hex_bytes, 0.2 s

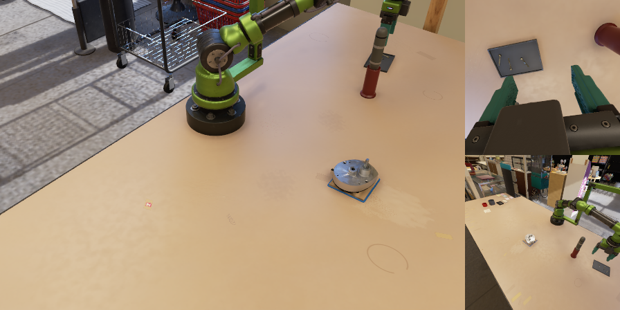R 478 710 1361, -1 100 0, -47 -1 -88, 80. Camera 841, 0 66 75, 100 0 0

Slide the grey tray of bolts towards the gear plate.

84B7B68927FC8187E7273
